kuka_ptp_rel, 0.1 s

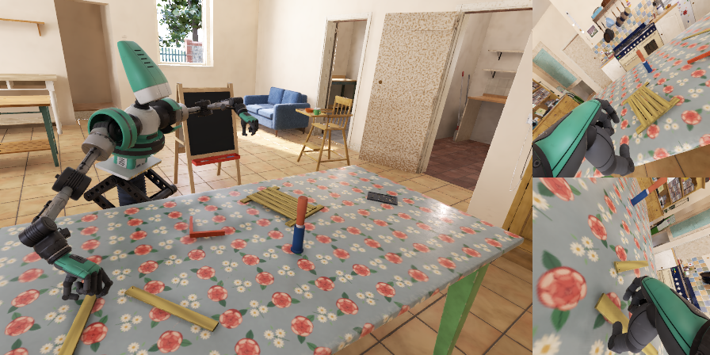R joints 25 61 32 44 73 -71 -91, 424 -768 781, 16 -33 -93, 90 43 0, 25, tips 17 19 107, 16 75 108, 6 43 74, -10 40 66, -21 39 60. L joints 98 78 -69 114 95 -53 2, 549 239 1008, 22 -16 -96, -79 55 -27, 25, tips 16 -19 106, 17 -74 107, 6 -43 74, -10 -40 66, -21 -39 60. Torso joints 168. Base. Camera 1012 -1254 1424, -22 90 -38, 96 26 6

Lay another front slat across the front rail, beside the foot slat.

R: PTP_REL {A1 0.57, A2 -0.27, A3 -0.47, A4 -0.93, A5 -0.02, A6 0.50, A7 -0.76}
R: GRIP(24.9)
L: GRIP(24.5)
